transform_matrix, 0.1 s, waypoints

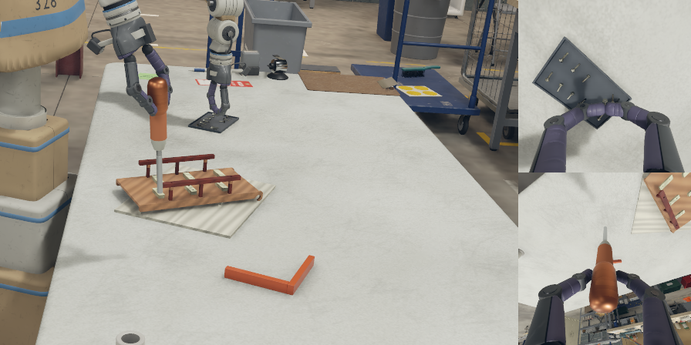R 517 -450 308, 42 6 -91, 13 98 13, 29, tips 0 -24 145, 0 22 145. L 396 363 37, 1 1 -100, 66 -76 0, 0, tips 0 8 128, 0 -6 129. Base. Camera 999 -1784 739, -20 91 -36, 96 25 9
right matrix: -0.900 0.125 0.417 0.517 0.166 0.984 0.064 -0.450 -0.403 0.127 -0.907 0.308; gripper: 0.029; thumb: 0.000 -0.024 0.145; index: 0.000 0.022 0.145
left matrix: 0.755 0.655 0.007 0.396 0.655 -0.756 0.007 0.363 0.010 -0.001 -1.000 0.037; gripper: 0.000; thumb: 0.000 0.008 0.128; index: 0.000 -0.006 0.129
base: 0.000 0.000 0.000

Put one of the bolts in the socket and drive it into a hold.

right matrix: -0.908 0.065 0.414 0.508 0.138 0.979 0.150 -0.406 -0.396 0.193 -0.898 0.304; gripper: 0.015; thumb: 0.000 0.000 0.135; index: 0.000 -0.011 0.130
left matrix: 0.411 0.911 -0.001 0.399 0.911 -0.411 0.005 0.344 0.004 -0.003 -1.000 0.040; thumb: 0.000 0.003 0.125; index: 0.000 0.004 0.122
